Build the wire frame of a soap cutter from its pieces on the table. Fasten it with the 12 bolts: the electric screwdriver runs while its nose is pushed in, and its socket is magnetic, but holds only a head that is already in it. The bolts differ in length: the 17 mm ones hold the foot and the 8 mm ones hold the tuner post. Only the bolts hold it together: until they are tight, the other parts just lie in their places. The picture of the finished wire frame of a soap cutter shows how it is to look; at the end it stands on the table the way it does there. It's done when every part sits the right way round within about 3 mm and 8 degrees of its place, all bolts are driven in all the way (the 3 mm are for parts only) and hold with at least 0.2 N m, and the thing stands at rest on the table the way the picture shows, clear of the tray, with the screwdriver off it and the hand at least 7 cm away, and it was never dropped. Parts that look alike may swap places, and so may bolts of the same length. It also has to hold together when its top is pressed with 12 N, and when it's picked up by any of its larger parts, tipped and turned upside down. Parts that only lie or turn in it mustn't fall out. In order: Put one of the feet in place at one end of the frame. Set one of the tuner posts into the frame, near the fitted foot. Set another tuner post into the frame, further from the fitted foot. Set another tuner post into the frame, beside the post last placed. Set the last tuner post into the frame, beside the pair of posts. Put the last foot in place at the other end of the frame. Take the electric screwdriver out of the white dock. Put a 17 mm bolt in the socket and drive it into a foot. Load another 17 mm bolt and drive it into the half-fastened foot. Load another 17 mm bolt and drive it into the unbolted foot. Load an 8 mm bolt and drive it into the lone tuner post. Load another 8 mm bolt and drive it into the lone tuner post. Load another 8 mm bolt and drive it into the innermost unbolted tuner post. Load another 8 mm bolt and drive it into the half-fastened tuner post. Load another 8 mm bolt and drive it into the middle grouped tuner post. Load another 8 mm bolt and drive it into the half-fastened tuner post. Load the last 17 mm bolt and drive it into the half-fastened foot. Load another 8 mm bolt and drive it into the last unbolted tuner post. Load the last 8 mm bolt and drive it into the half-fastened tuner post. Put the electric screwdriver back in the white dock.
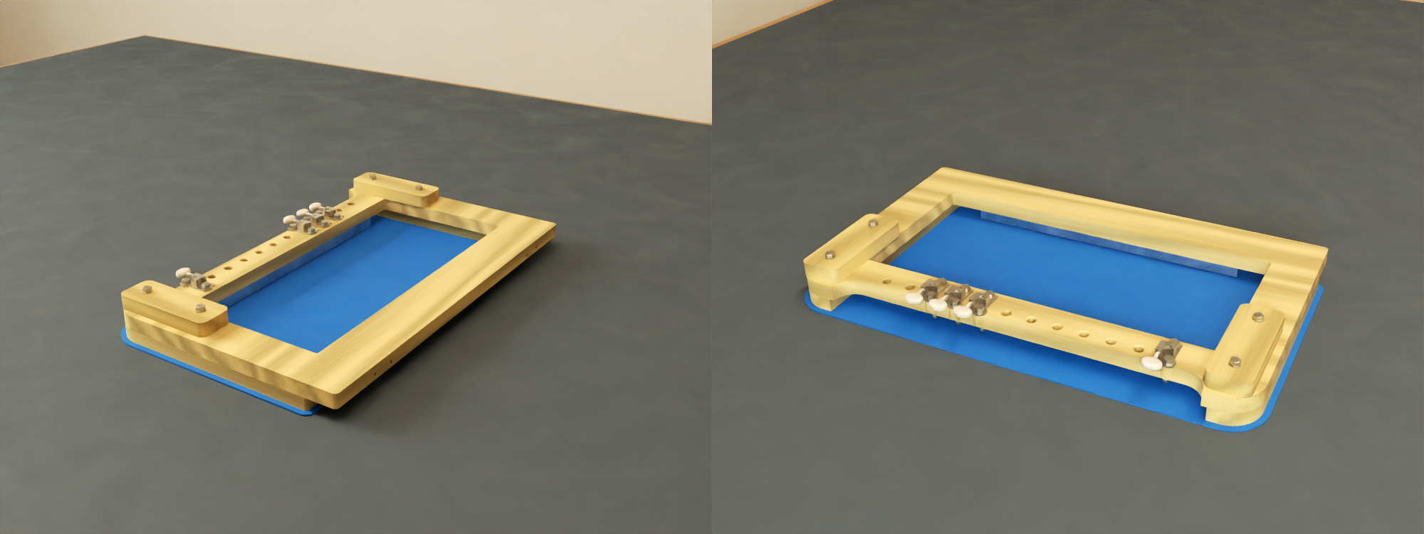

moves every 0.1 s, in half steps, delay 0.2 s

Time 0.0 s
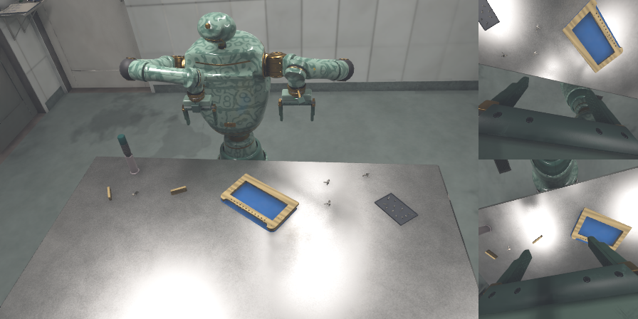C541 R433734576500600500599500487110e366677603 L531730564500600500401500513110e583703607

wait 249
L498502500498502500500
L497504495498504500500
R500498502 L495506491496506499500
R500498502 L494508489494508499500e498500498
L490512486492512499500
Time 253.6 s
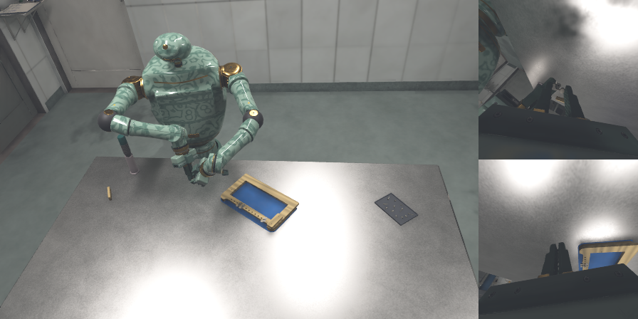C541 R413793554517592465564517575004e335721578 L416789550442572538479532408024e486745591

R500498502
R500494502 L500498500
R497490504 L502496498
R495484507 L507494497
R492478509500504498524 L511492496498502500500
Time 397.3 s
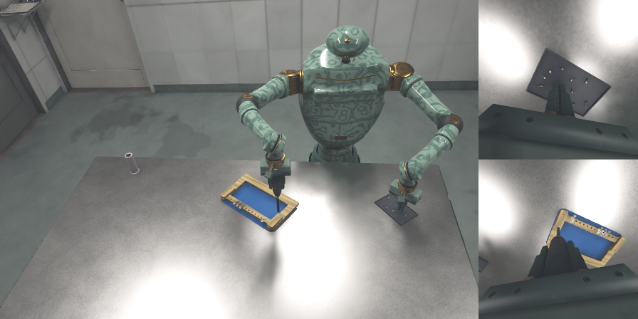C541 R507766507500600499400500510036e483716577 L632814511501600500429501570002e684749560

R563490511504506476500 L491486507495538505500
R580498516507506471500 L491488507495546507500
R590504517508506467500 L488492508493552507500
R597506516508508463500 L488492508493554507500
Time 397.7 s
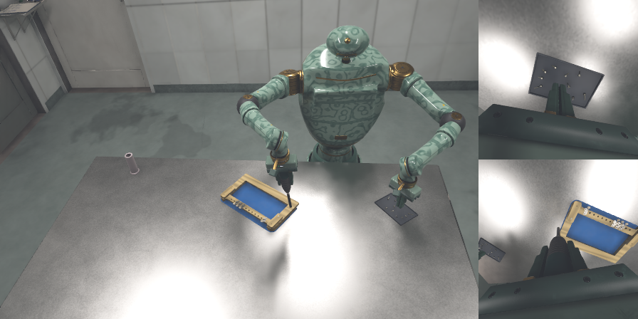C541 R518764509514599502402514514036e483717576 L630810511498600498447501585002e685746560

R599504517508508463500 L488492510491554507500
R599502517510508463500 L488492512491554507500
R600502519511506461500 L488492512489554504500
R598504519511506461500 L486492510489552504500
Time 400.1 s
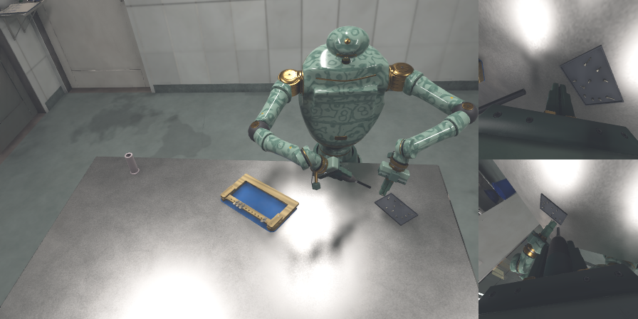C541 R575770519575565513435568534036e492746571 L614801521462590477589528463002e698740566

L488494508472548495500
L488492508472546495500
L488490510472546495500
R500496502 L488490510471546493500
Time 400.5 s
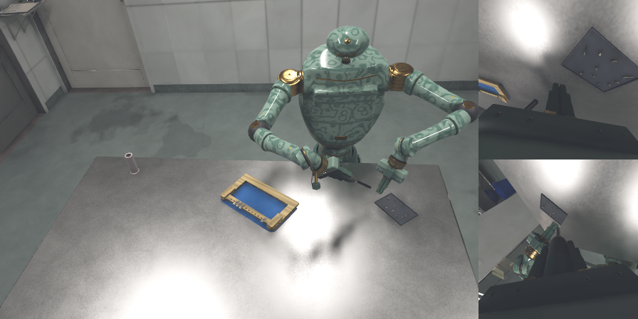C541 R575770519575565513435568534036e492746571 L611800523457586474570513430002e699739567

L488490508473542493500
L488492508476534496500e500488498
L490494509482526497500
L495496505486518498500
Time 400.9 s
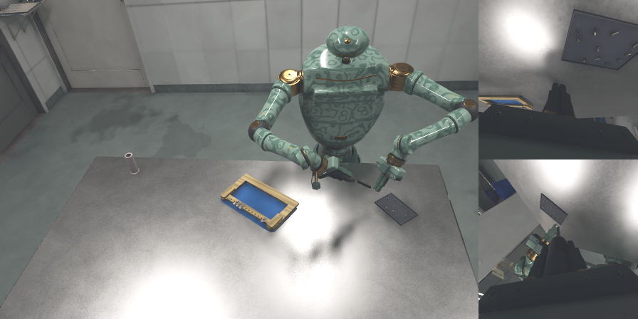C541 R575770519575565513435568534036e492746571 L608798524452583472543494410002e700738567

L498496502492510499500
L500498502496504499500
hold
hold
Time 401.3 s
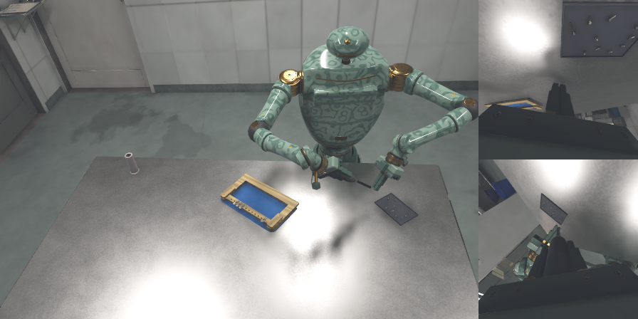C541 R575770519575565513435568534036e492746570 L607798525450581470532485406002e700736567

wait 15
R504498503
R508502503
R510504502
R510504502 L500496502
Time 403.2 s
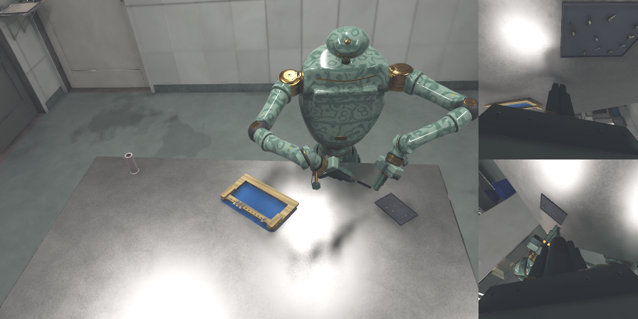C541 R575770519575565513435568534036e492746570 L607798525450581470532485406002e700736567

R506502503
R504500503
R502498502
R502498502
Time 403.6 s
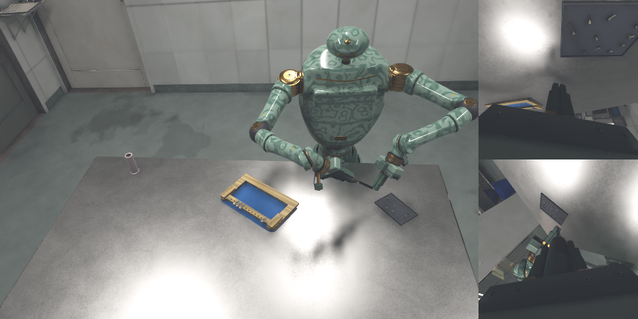C541 R577772519575565513435568534036e493747570 L607798525450581470532485407002e700736567

R502500502
hold
hold
hold
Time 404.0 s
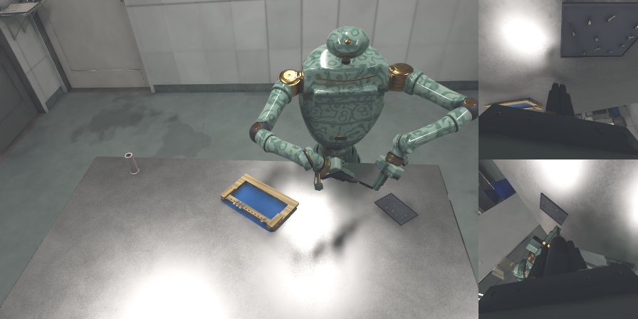C541 R578772519575565513435568534036e493747570 L607798525451582470532485407002e700736567

R502498502
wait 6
Re500490500
hold
hold
hold
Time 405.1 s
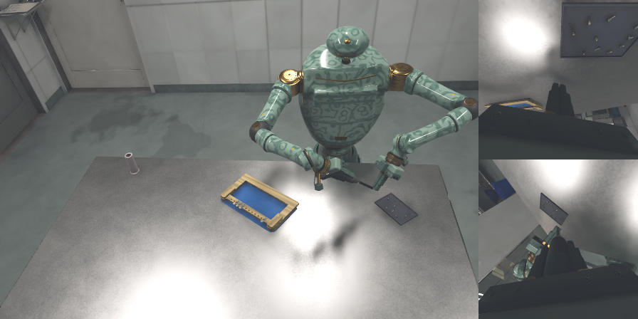C541 R578772519575565513435568534036e493746570 L607798525451582470532485407002e700736567

hold
hold
hold
R501498504510506502500
R501498504522518504500
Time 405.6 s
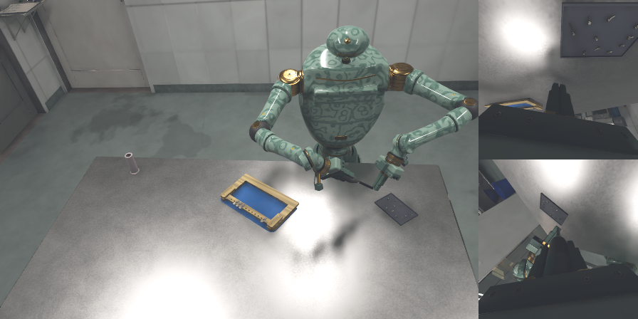C541 R578772519575565513435568534036e493746570 L607798525451582470532485406002e700736567

R503498505528524505500
R502498502530524505500
R502498502530524505500
R504496503530526505500
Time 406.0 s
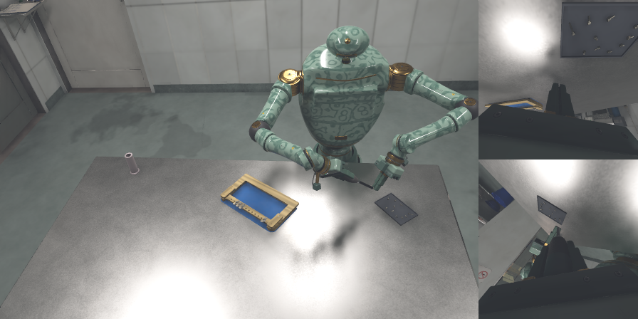C541 R578772519575565513438561549036e493745570 L607798525451582470532485407002e700736567

R503496505530526505500
R503498505530524505500
R501498504530524505500
R500500502530524505500
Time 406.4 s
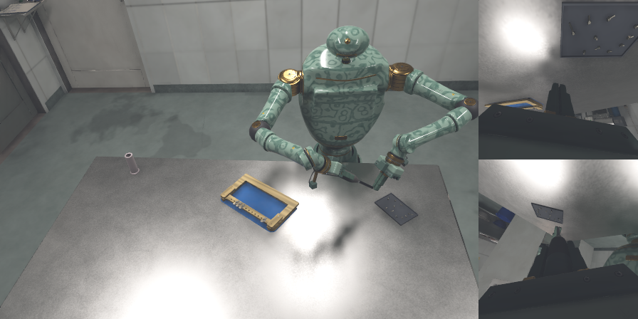C541 R578772519574565514447545572036e493745570 L607798525450582470532485406002e700736567

R500500502530524505500
R502500502530524505500
R502498502529524507500 L500498500
R502496500529524507500
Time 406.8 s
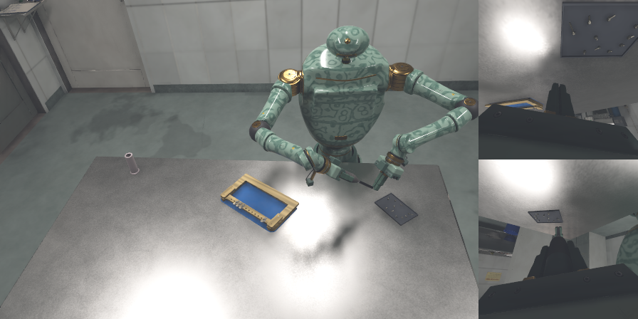C541 R577772519574565514461526588036e493745570 L607798525450582470532485406002e700736567

R502496502530524505500
R504498503530524505500
R503498505530524505500
R501498504530524505500
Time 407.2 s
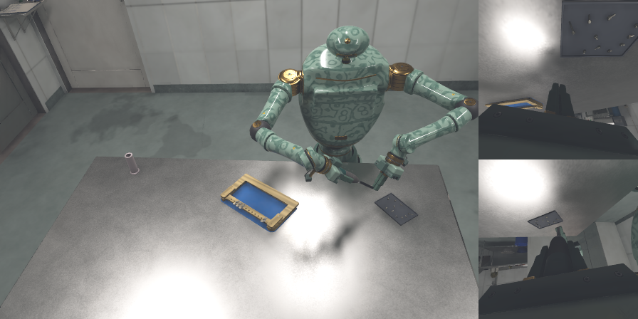C541 R578772519574566515478504597036e494745570 L607798525450581470532485406002e700736567

R499500504530524505500
R499500504530524505500
R502500502530522505500
R502498502530522505500
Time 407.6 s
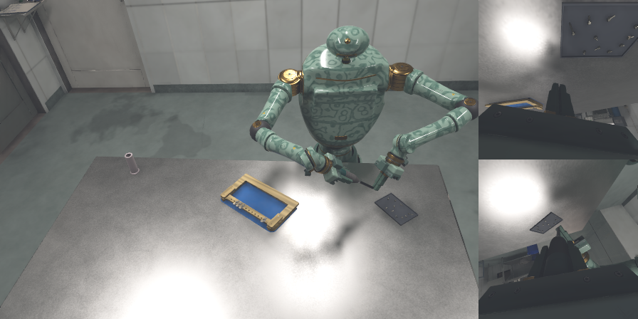C541 R578773520574566515497482598036e494744569 L607798525450582470532485406002e700736567

R504498503530524505500
R503498505529522507500
R502498502522516504500
hold
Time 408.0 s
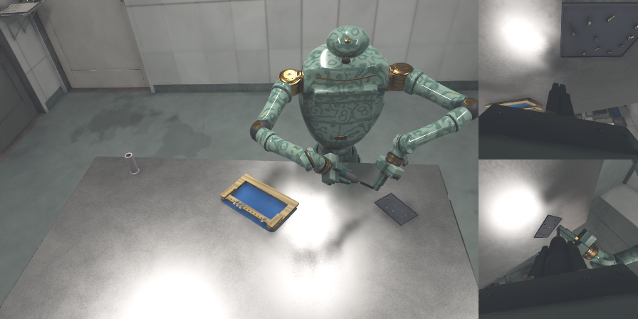C541 R578773519574565515516461591036e494744569 L607798525450582470532485406002e700736567

R501498504
hold
hold
hold
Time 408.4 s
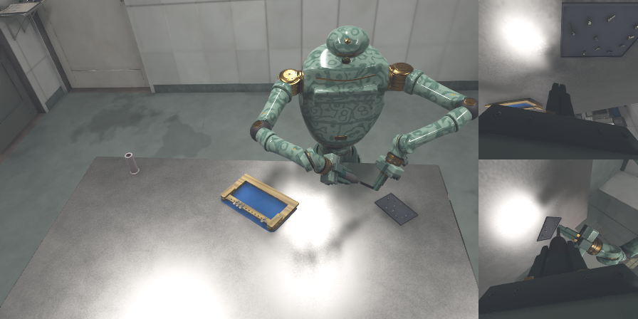C541 R578773519574565516523453585036e494744569 L607798525451582470532485406002e700736567

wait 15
L500500502500500500514
hold
hold
hold
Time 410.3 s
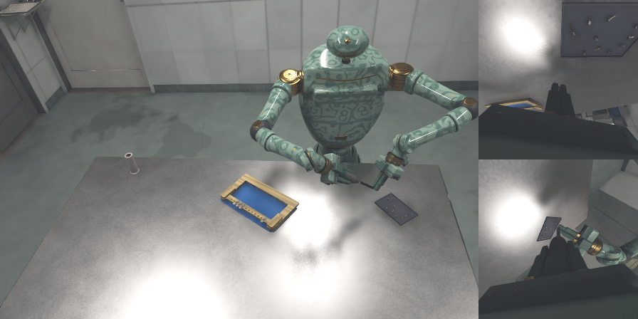C541 R578773520574565516523453585036e494744569 L607798525450582470532485406015e700736567

L500498502
R498494500 L502496502
R494492499 L504494503
R490488500 L506492503
R482484497500500502500 L510494504503498496496
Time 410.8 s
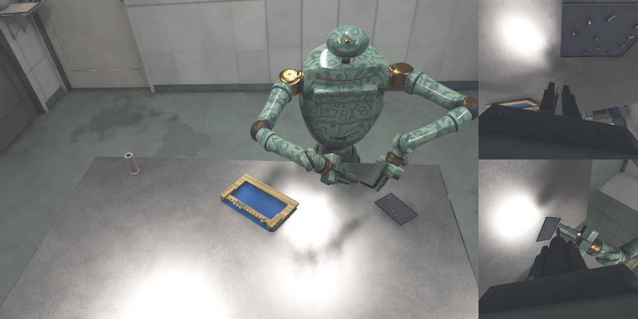C541 R578773520574565517522453585036e495744569 L607797525450582470532485406016e700736567

R470482495499500504500 L515496505507496495500
R455484490498500510500 L522500504512490492500
R438484485497500518500 L528508503516486487500
R422486481494500523500 L532516501521484483500
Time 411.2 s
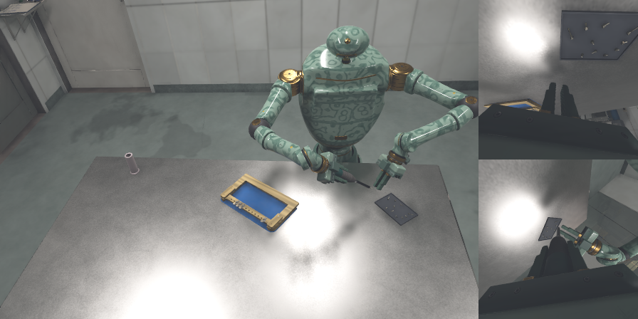C541 R573770519572567516524454585036e493742569 L610797526453584472534488407012e701735568

R407490476493500529500 L536522500524480480500
R395490474494500534500 L538524500524478480500
R389486475494500537500 L536524500522476477500
R385486474492500537500 L538522500520476477500
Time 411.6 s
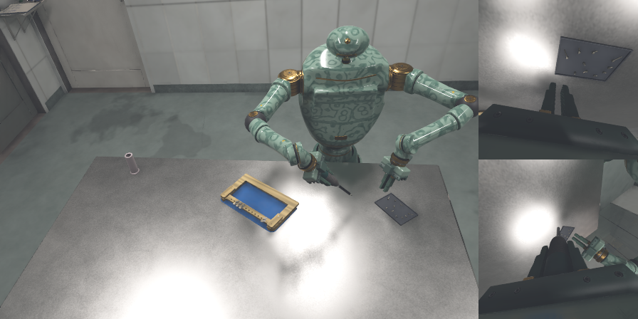C541 R555768514558580513531463587035e490733570 L617801526468593481546497411012e699732566

R383488474492500537500 L538520502520476477500
R383488474492500537500 L538520502518478477500
R383486472491500539500 L535518500516480476500
R387488473492500537500 L528514501512482480500
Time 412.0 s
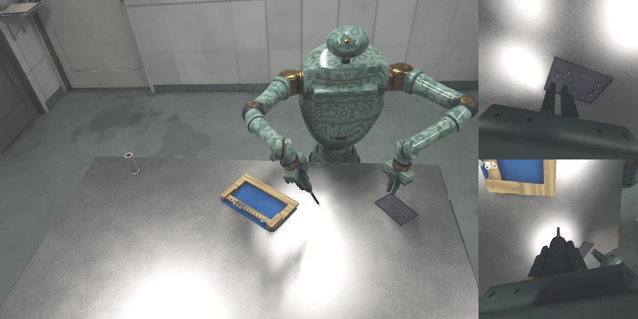C541 R530766508534593509540477589036e488722572 L625806526486599492561502421012e695731564

R395490474492500535500 L520510501509486485500
R410496479493500529500 L514506500506492491500
R428500484496500524500 L508502499503496496500
R451506490497500516500 L504500501500498498500
